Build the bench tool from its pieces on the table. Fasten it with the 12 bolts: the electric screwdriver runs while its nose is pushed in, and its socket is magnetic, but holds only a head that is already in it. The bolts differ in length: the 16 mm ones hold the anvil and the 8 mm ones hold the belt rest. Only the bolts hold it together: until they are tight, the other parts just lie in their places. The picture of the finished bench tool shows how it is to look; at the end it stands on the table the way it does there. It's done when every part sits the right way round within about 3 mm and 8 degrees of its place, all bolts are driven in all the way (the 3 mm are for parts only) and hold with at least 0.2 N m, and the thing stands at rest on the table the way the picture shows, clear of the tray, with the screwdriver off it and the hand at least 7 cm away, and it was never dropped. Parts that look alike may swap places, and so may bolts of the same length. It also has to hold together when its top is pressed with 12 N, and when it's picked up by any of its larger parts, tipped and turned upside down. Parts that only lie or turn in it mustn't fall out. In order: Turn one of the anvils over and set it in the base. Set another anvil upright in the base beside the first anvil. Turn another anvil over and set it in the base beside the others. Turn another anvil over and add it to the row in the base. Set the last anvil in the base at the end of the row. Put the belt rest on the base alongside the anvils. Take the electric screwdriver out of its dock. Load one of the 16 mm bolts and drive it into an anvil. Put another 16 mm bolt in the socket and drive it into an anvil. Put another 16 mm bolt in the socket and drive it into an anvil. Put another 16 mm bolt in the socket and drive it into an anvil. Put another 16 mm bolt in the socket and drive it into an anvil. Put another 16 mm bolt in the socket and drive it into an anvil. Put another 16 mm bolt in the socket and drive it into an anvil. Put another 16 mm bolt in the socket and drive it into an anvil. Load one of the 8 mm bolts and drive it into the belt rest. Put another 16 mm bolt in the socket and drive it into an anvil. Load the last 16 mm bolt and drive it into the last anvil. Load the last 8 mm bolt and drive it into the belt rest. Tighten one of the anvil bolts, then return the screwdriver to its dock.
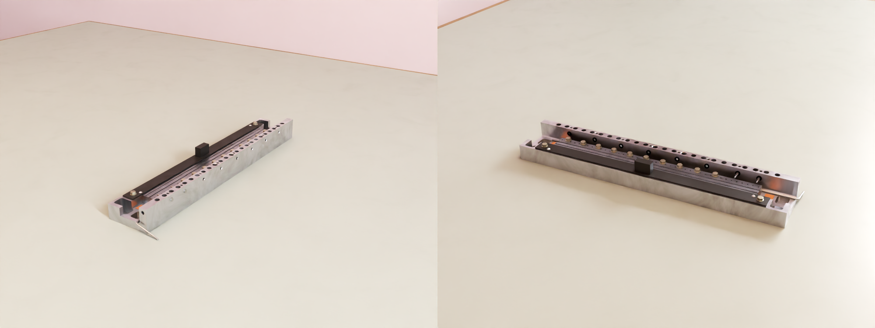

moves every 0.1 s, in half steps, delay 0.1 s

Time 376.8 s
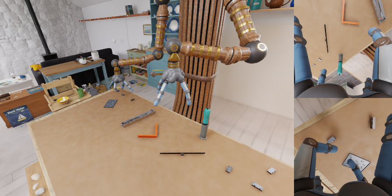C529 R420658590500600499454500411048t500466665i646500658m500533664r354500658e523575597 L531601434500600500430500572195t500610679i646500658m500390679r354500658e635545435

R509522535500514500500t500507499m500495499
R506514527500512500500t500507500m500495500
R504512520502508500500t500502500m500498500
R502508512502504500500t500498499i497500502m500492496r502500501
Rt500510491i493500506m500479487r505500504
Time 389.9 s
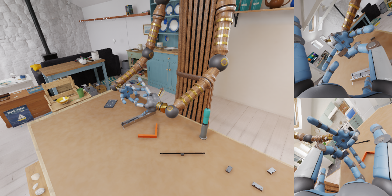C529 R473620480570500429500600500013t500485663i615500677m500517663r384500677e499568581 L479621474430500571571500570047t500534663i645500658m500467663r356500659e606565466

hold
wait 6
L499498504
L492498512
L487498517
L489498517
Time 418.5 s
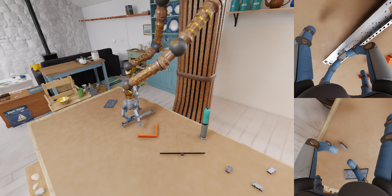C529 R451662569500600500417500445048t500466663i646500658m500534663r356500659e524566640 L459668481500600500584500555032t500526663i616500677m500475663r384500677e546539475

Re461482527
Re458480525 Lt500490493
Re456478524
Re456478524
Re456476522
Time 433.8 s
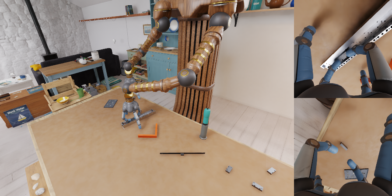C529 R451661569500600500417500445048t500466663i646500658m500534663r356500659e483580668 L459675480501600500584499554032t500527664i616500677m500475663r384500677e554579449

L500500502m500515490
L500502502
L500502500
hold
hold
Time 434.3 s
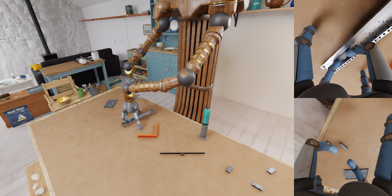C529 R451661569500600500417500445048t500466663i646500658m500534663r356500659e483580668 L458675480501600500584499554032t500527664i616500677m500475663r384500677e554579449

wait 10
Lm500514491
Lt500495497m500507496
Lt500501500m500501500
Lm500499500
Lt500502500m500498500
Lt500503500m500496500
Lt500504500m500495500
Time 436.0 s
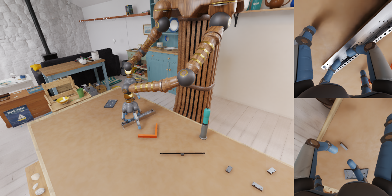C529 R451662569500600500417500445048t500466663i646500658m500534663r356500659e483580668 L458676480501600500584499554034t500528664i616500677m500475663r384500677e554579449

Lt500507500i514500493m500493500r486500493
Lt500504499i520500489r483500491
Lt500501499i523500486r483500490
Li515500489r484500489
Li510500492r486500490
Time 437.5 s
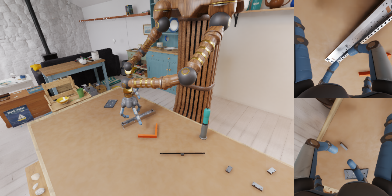C529 R451661569500600500417500445048t500466663i646500658m500534663r356500659e483580668 L458664480500600500584500554047t500533663i644500660m500467663r357500660e554575445

hold
Lr497500497
hold
hold
Lr497500497
hold
Lr497500497
Lr497500497
Lr494500494
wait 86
R502504500
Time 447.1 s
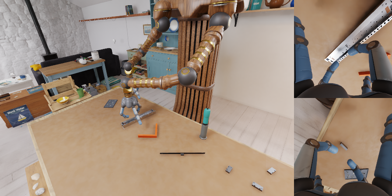C529 R451661569500600500417500445048t500466663i646500658m500534663r356500659e483580668 L458664481501600500584499554047t500533663i644500660m500467663r360500663e554575445

R502520498e520526488
R502536498e537544482
R502542498500502500500
R502540498
R502536498
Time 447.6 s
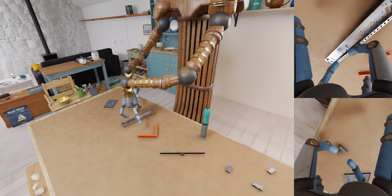C529 R451670569500600500416500445048t500466663i646500658m500534663r356500659e488587666 L458664481501600500584499554047t500533663i644500660m500467663r360500663e554575445

R502530500
R502522500
R502514500
R502506502
hold
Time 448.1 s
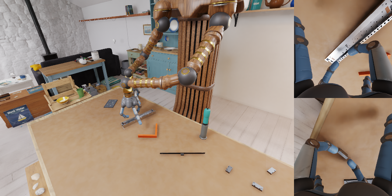C529 R451677568500600500416500445048t500466663i646500658m500534663r356500659e489589664 L458664481501600500584499554047t500533663i644500660m500467663r360500663e554575445

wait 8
Rt500505500m500495500r498500498
hold
Rm500495500
Rt500502500m500495500r498500498
Rt500506500m500495500
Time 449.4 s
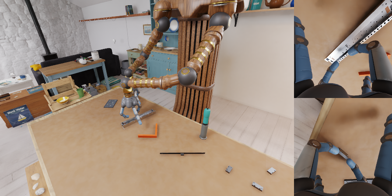C529 R451677568500600500416500445039t500471663i646500658m500529663r356500660e489589664 L458664481501600500584499554047t500533663i644500660m500467663r360500663e554575445

Rm500495500
Rt500500499m500499499
R502500500t500501498i498500502m500496497r499500499
Ri495500504r501500501
Rt500502499i495500505m500496498r503500502
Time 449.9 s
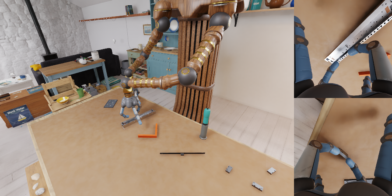C529 R451676568500600500416500445034t500473663i645500658m500526663r357500661e489589664 L458664481501600500584499554047t500533663i644500660m500467663r360500663e554575445

Ri495500504r503500502
Ri494500505r502500502
Ri494500504r505500504
Ri496500503
Rr503500502
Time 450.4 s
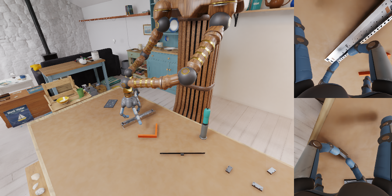C529 R451676568500600500416500445034t500473663i636500666m500526663r362500664e489589664 L458664481501600500584499554047t500533663i644500660m500467663r360500663e554575445

Ri497500502
Ri497500502r501500500
R505498497r502500501
R507498494r503500502
R507498494
R507498494
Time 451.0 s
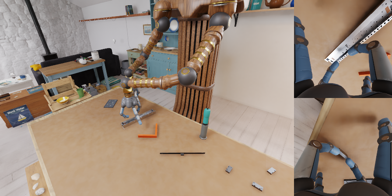C529 R451676568500600500416500445034t500473663i632500668m500526663r367500667e489589664 L458664481501600500584499554047t500533663i644500660m500467663r360500663e554575445

R507500494i499500500
R507500494
R507500494
R507502494t500502499
R507502494
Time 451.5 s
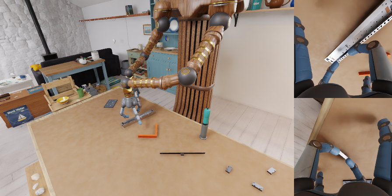C529 R452676566500600500416500445034t500473663i631500668m500526663r368500669e489590662 L458664481501600500584499554047t500533663i644500660m500467663r360500663e554575445

R507502494
R507504494
R505504495
R503504497
R503506497
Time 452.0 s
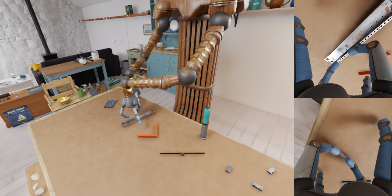C529 R453677564500600500416500445034t500473662i631500668m500526663r368500669e489591661 L458664480501600500584499554047t500533663i644500660m500467663r360500663e554575445

R503508497
R502508500e495500497 L502498500
R502506500
R503502497
hold
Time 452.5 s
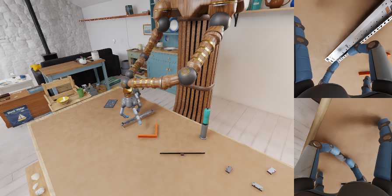C529 R454679564500600500416500445033t500473663i631500668m500526663r368500669e489592661 L458664480501600500584499554047t500533663i644500660m500467663r360500663e554575445

hold
hold
hold
hold
Rm500497499
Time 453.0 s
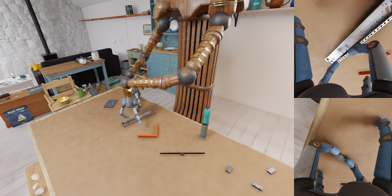C529 R454679564500600500416500445033t500473663i631500668m500526663r368500669e489592660 L458664480501600500584499554047t500533663i644500660m500467663r360500663e554575445

Rt500501500m500499500
Rt500499500m500501500
Rt500498500m500502500
Rt500497500m500503500
Rt500497500m500503500
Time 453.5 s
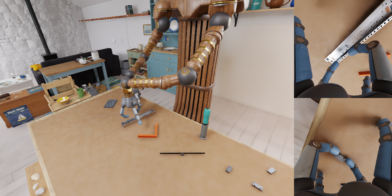C529 R454679564500600500416500445036t500472663i631500668m499527663r368500669e489592660 L458664480501600500584499554047t500533663i644500660m500467663r360500663e554575445

Rt500495501i503500498m500506500r497500498
Rt500496500i509500494r492500494
Ri510500493r489500492
Ri510500493r490500492
Ri506500495r494500495
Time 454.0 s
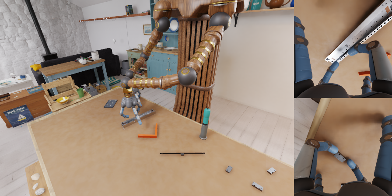C529 R454679564500600500416500445047t500466663i639500663m499533663r361500664e489592660 L458664480501600500584499554047t500533663i644500660m500467663r360500663e554575445

Ri504500496r498500498
Rr495500496
hold
Ri501500499r497500497
hold
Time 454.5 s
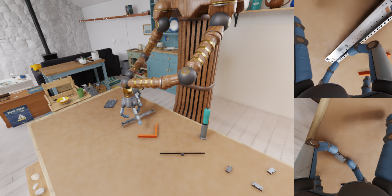C529 R454679564500600500416500445048t500466663i645500658m499533663r354500658e489592660 L458664480501600500584499554047t500533663i644500660m500467663r360500663e554575445

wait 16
R503498503
R498500509500502500500
R495500513500504500500
R497498513500504500500
R498498509
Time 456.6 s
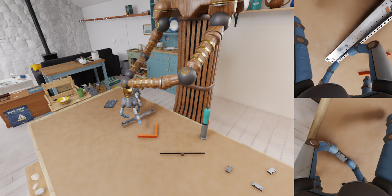C529 R453679565500600500415500447048t500466663i645500658m499533663r354500658e490592661 L458664480501600500584499554047t500533663i644500660m500467663r360500663e554575445

hold
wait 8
Rt500501500m501499500
Rt500505500m501495500
Rm500495500
Rm500495500
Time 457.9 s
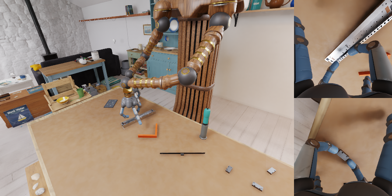C529 R453679566500600500415500447045t500468663i645500658m500532663r354500658e490591662 L458664480501600500584499554047t500533663i644500660m500467663r360500663e554575445

Rt500502500m500495500
Rt500506500m500495500
Rm500500499
Rt500500499m500498499
Rt500502497i498500502m500493496r503500503
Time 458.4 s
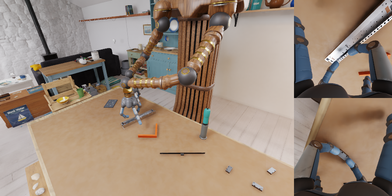C529 R453679566500600500415500447034t500473663i645500658m500527664r354500658e490591662 L458664480501600500584499554047t500533663i644500660m500467663r360500663e554575445

Ri497500503m500493497r506500505
Ri496500504r507500505
Rt500504498i494500505
Ri492500506m500493497r506500505
Rt500505498i492500506m500492496
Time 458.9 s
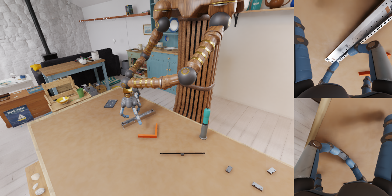C529 R453679566500600500415500447034t500473662i641500661m500526663r361500663e490591662 L458664480501600500584499554047t500533663i644500660m500467663r360500663e554575445

Rt500505497i492500505r506500504
Rt500506497i493500505m500491495r505500503
Rt500506496i494500504m500490494r504500503
Ri494500504m500489494r506500504
Rt500507496i494500503m500488493r507500504
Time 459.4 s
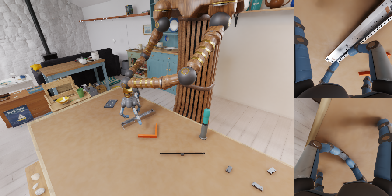C529 R453679566500600500415500447033t500473663i630500669m500526663r368500668e490591662 L458664480501600500584499554047t500533663i644500660m500467663r360500663e554575445

Rt500508495i494500504m500487492r505500503
Ri493500504r506500504
Rt500509494i492500505m500486491r508500504
Ri493500504m500485491r507500504
Ri492500504m500485490r508500504
Rr508500505
Ri491500505
Rr508500505
hold
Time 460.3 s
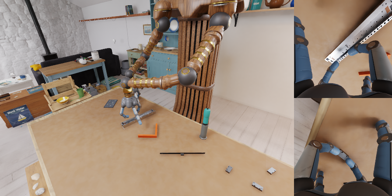C529 R453679566500600500415500447033t500473663i627500671m500526663r371500671e490591662 L458664480501600500584499554047t500533663i644500660m500467663r360500663e554575445

hold
hold
hold
Rt500510494
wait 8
Rt500510493
hold
hold
hold
hold
hold
hold
Rm500485491
hold
R502494502 L511498494500498500500
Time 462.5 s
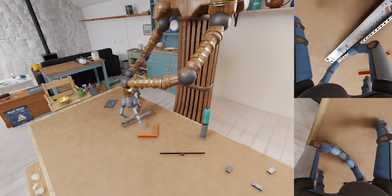C529 R453679566500600500415500447033t500473663i627500672m500526663r372500671e490591662 L458664480501600500584499554047t500533663i644500660m500467663r360500663e554575445

R502480502 L526498480500492500500
R502462500i493500503e491492504 L545500464500486500500
R503446495i496500502r504500502 L561500452500480500500e558514463
R504440489i496500501 L572500444500476500500t500499500m500501500
R505442485 L575500439500472500500
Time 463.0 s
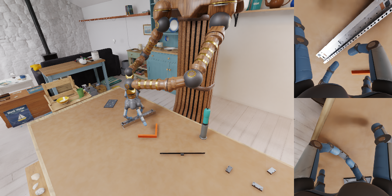C529 R453672566500600500415500447033t500473663i618500676m500526663r379500675e489590663 L466665473501600500578500562047t500533663i644500660m500467663r360500663e564578439

R505448483500502500500r502500501e481498490 L578500436500472500500i502500498m500502499r494500495e581520467
R503454485 L580498436500472498500t500498499i500500499m500505497r496500497
R502464489 L580498434500472498500t500495497i496500503m500509495r501500501
R502474491r501500500 L580498436500472498500t500493496i494500505m500512494r507500506e581514479
R505484495 L580498436500472498500t500495497i494500504m500508496r509500507
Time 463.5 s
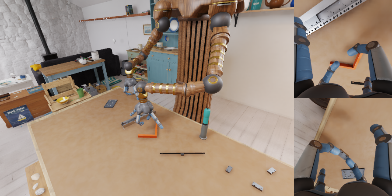C529 R453658562500600500415500448033t500473663i615500677m500526663r382500676e486589661 L487664456500600500559500580039t500531662i639500663m500472660r357500660e589584431

R503492497r501500500 L582496434500472498500t500503503i506500495m500493504r495500495e583508486
Rr502500500 L584496435500472498500m500491506r493500494
L582496436500472498500r491500492e581506495
L580500436500472498500t500501501
Rm499485490 L580500432500472498500i505500496e576502500
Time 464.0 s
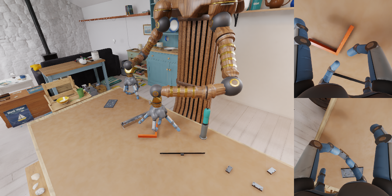C529 R453656561500600500415500448033t500473663i615500677m500526663r384500677e485589661 L507664440500600500538500592039t500530663i638500665m500471662r357500660e613587428

L580500434500472498500t500499500i505500496m500501500
L582500434500472498500i505500496e573500505
L582500436500472498500t500499500i504500496
L583498437500472500500t500499500i503500497e568498510
L581498438500472500500t500499500
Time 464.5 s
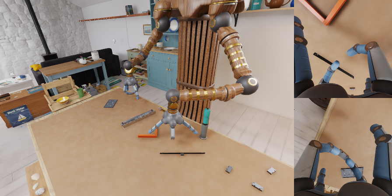C529 R453657561500600500415500448033t500473663i615500677m500526663r385500677e485589661 L532664420500600500509500600039t500530663i644500660m500471663r354500657e635588430

L582496436500472498500
L580496436500472498500t500499499m500502499r501500501e554494513
L580498436500472498500t500499500m500501500r499500500
L581500438500472498500t500499499m500502499r500500501e548492512
Rm500485490 L579500438500472500500t500497499i496500503m500505498r504500503
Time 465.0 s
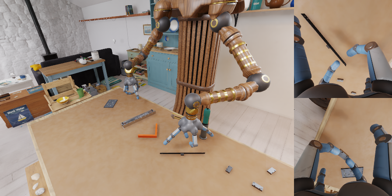C529 R453656561500600500415500448033t500473663i615500677m500526663r385500677e485589661 L554663403500600500482500598037t500528662i646500658m500472662r354500657e653588435

L578498436500472500500t500495497i492500506m500508495r507500506
L579500438500472500500t500493496i492500506m500510494r509500508e535494513
L579500438498472498500t500501502i504500497m500497503r497500497
L580500436498472498500t500504503i506500496m500494505
L577500439500474500500t500504503i506500495r492500493e526490507
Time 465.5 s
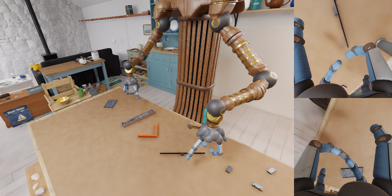C529 R453656561500600500415500448033t500473663i615500677m500526663r385500677e485589661 L575664386500600500457500590023t500523660i640500662m500480658r363500665e664586439

L570500444500476500500t500501501m500498501r494500495
L561498450498478500500
L551498461498482498500i505500496
L539496471498486498500i505500496e509490496
L526498480500490498500
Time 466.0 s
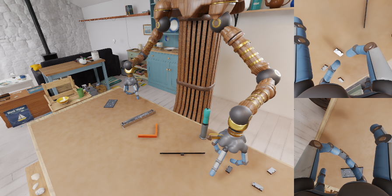C529 R453656561500600500415500448033t500473663i615500677m500526663r385500677e485589661 L593664371500600500438500578033t500526663i642500661m500474663r354500658e670585441

L518498488500494500500i502500498
hold
hold
hold
hold
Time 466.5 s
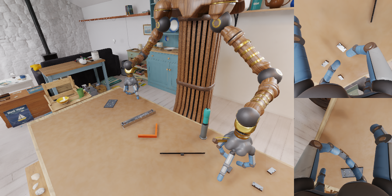C529 R453656561500600500415500448033t500473663i615500677m500526663r385500677e485589661 L598664368500600500434500575033t500526663i646500658m500474663r354500658e671584441

hold
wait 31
R500500498
R499502496498498500500e504510491
R498502492e512518487
R498502490e512522481
